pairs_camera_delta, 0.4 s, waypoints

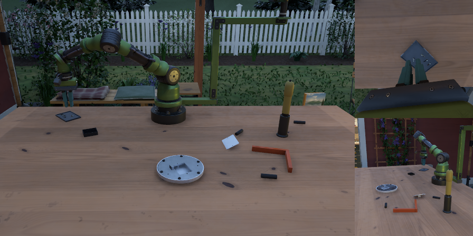R -517 -67 1389, 0 93 38, -99 7 -15, 13. Camera 539, 0 -92 -38

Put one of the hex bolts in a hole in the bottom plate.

position x=+0 y=+49 z=+21 rotation rx=+0.3 ry=+12.9 rz=+5.2 grip=-1
